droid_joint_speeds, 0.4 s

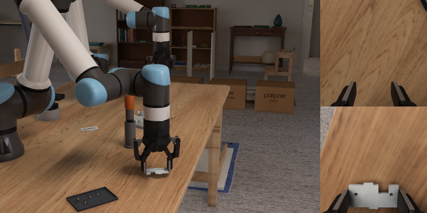R joints -18 23 113 136 90 47, 616 -457 36, 0 1 -100, -91 -42 0, 65. L joints 5 -7 124 116 90 -55, 445 257 172, 1 1 -100, -86 -50 -1, 50. Camera 910 -1527 524, -25 93 -27, 97 26 0

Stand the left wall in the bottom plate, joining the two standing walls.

[0.12, -0.26, 0.01, -0.21, -0.25, 0.36, 0.35, 0.00, 0.00, 0.00, 0.00, 0.00, 0.00, 0.42]
